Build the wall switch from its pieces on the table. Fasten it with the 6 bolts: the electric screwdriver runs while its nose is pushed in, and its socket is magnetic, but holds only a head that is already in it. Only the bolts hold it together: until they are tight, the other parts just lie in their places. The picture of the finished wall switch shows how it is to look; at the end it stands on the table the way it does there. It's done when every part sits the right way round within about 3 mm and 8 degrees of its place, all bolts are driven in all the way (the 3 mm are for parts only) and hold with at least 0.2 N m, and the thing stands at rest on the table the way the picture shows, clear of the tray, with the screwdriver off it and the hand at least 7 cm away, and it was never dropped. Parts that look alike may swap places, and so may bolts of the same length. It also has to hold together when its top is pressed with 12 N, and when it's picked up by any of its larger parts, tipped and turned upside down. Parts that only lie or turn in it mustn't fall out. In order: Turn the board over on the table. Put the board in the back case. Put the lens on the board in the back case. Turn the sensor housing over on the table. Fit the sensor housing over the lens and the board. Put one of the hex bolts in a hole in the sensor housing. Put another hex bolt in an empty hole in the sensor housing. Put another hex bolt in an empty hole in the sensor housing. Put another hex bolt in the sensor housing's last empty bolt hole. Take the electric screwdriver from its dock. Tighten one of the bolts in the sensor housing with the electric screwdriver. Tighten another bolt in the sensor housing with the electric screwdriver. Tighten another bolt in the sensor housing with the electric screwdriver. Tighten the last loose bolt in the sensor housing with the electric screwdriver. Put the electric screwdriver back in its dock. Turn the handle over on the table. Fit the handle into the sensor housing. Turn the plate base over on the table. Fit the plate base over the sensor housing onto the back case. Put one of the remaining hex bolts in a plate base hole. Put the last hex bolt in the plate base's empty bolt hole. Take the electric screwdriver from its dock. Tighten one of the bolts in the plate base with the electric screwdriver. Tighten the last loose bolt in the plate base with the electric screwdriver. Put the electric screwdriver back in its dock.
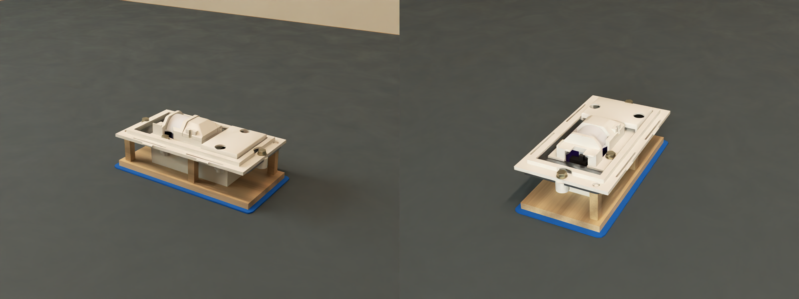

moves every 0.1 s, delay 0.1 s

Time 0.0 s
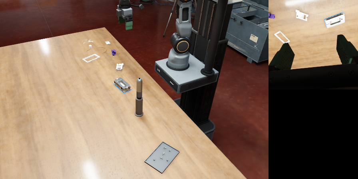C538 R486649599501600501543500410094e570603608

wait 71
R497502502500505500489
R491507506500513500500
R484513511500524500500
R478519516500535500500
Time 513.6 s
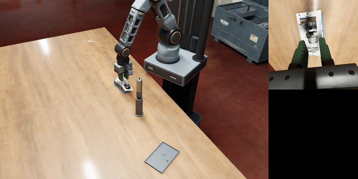C538 R483715555500600500419500441026e522595581

hold
R500499500500500500495
hold
R500500500500500500495
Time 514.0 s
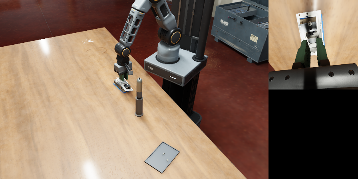C538 R483715555500600500419500441016e523595581

hold
R500500500500500500497
hold
R500500500500500500497
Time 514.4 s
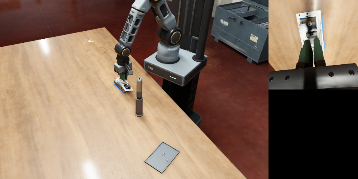C538 R483715555500600500419500441006e523595581

hold
hold
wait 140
R500500500500498500540
R500499500503492501540
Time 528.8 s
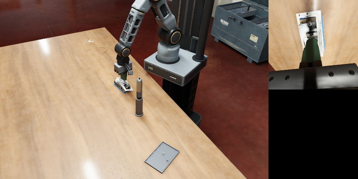C538 R483715555500600500420500441000e523595581

R500498500506483502540
R500497501508473503540
R501497501510467503540
R501497501511464503540
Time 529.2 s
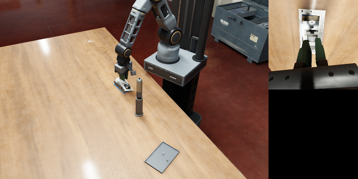C538 R483714555497600507435503424017e524595580

R500498501511464502540
R500498501511464502540
R500499501512463502532
R500499500511463501500
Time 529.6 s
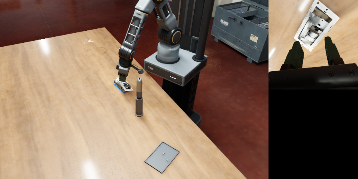C538 R483713556486597519482516403053e526595578

R500500500511464501500
R500500501511464501500
R501500500511464500500
R500501501511463500500
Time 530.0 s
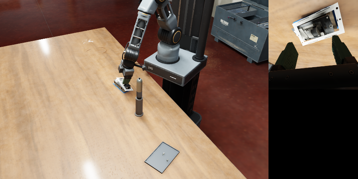C538 R483713556473593524534532412076e528594576

R500503501511465500500
R500504501510467499500
R500503500509470499500
R500503501508472500500
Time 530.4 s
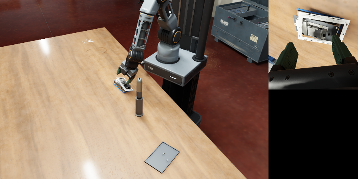C538 R483714556462590521572543446076e529594575

R501503501507476500500
R501504501507478500500
R500503500506480500500
R500504500506480499500
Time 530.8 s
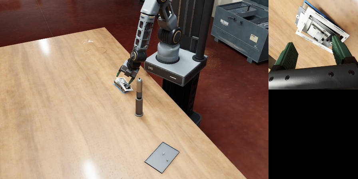C538 R483716557455588515587547486076e529595575

R500504501506481499500
R500504501506481500500
R500503500506480500500
R500504500506480500500
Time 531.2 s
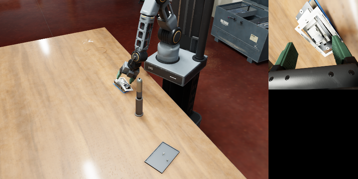C538 R483717557452587509587546516076e528595575

R500505501506480500500
R500505501506480500500
R500505501506481500500
R500504500505484500500
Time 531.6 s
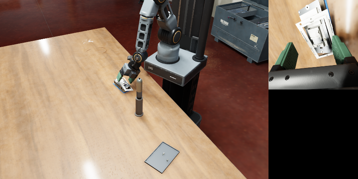C538 R483719557451587503580544541076e527596574

R500504500503488499500
R500502500502493500500
hold
hold
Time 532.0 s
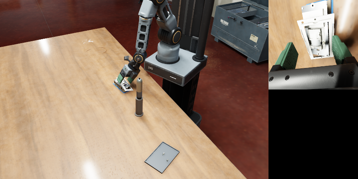C538 R483721557451587499571541558076e525596574

hold
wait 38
R500502501
R501506501500500499500
R502510502
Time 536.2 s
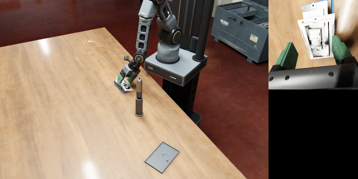C538 R483721557451587499571541558076e524597574

R502511501500500499500
R501510501
R500508500
R500507500
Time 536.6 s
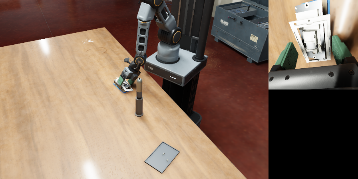C538 R484726557452588499571540558076e521600571

R499504500
R499502500500500500495
hold
hold
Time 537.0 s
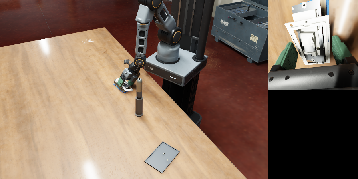C538 R484727557452588499571540558076e520601570

hold
hold
R500500500500500500495
hold
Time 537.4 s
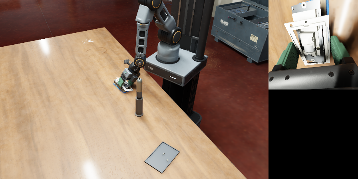C538 R484727557452588499571540558071e520601570

R500500500500500500495
hold
R500500500500500500495
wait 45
R500499500
R501496500500500499500
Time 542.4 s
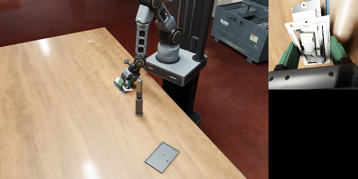C538 R484727557452588499571540558066e520601570

R501495501500500498500
R501495501500500495500
R500495501500500493500
R500495501500500492500
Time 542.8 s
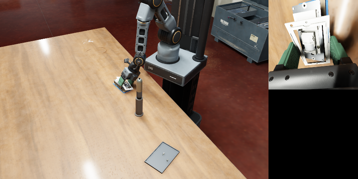C538 R484726558455589499573537558066e521599572

R500495502501500491500
R501495502501499491500
R500496500499499492500
R499497500499499494500
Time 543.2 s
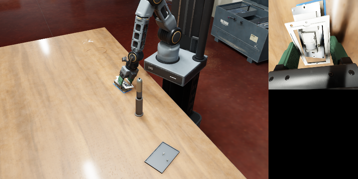C538 R484723559468595500577526559066e523596577

R498498500500500496500
hold
hold
hold
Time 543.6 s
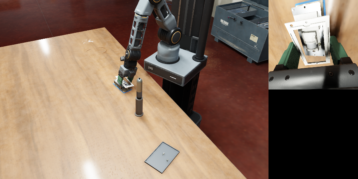C538 R484723559473596500578522558066e522596578

hold
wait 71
R499499501501500500500
R498498503502501500500
R497497504503501500500
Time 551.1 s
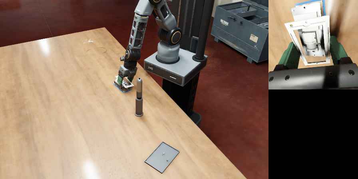C538 R484722559473596501578522559066e523596578

R496497504503501499500
R496497504503501498500
R496497504503501498500
R496497504503501497500
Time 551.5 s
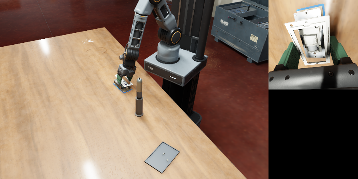C538 R482721560474597505579518558066e523596579

R495498504503501496500
R495499505503500495500
R495499505502500495500
R495499504500500494500
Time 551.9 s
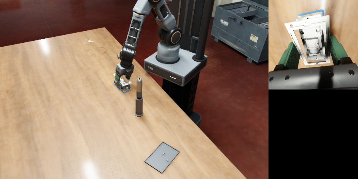C538 R481720562480598509581511558066e521596579

R496499504499500494500
R496500504498500494500
R496500504498499494500
R495501504497499494500
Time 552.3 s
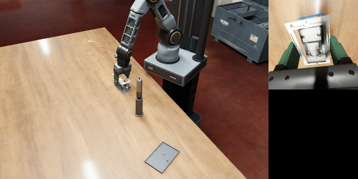C538 R479720564488599508582505558066e519596581

R495500504497499495500
R497500504496499496500
R497500503496499496500
R497501502496499497500
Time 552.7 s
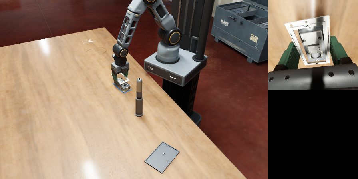C538 R477720566496600503581501559066e517597583

R498501501497499498500
hold
hold
hold
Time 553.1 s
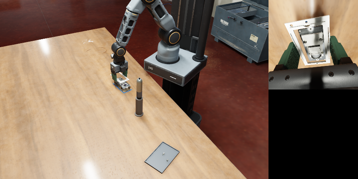C538 R476721566499600499580501560066e515598585

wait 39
R502501497
R505503492
R508505489
R509507488
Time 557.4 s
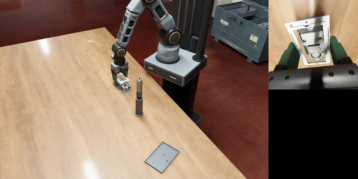C538 R477721565499600499580501560066e516598584

R507508491500501499500
R503509495
R500507499500500500500
R500503500
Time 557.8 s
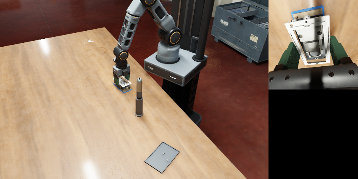C538 R480725561500600499581500559066e514600580

hold
hold
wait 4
R499501499
R499502499
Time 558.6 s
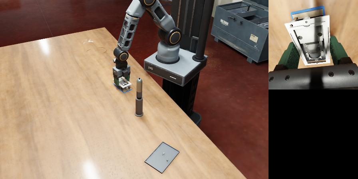C538 R480725561500600499580500559066e514600580

R500503500
R500502500
R500502500
R500502500
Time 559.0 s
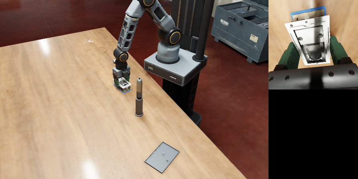C538 R480726561500600499580501559066e513601580

R501502500
hold
R500501500
hold
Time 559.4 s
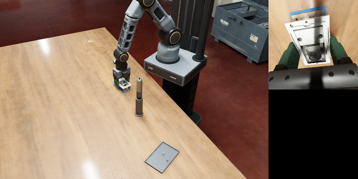C538 R480727561500600499580500559066e513601579

R500502500
hold
R500500500
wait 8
R499501499
hold
R500501498
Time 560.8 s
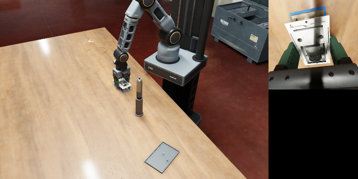C538 R480727561500600500581500559066e512601579

hold
R501501499
R501501500
hold
R500501501
R499501501
R499501500
R499501499
hold
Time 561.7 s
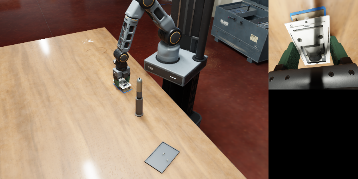C538 R480727561500600500581500559066e512601579

R500501499
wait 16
R500501500500500500514
R500501500500500500509
R500500500
hold
hold
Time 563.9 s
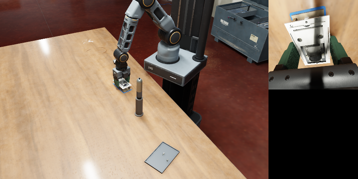C538 R480727561500600500581500559075e512601579

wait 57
R500499500
R500490500
R500478500500499500495
R496467495501497502500
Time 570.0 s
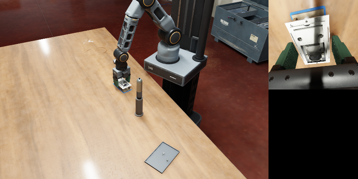C538 R480725561500600499581500559075e515599581

R491460486502493503500
R485462473503487506500
R481467463505483509495
R480470457506481512500
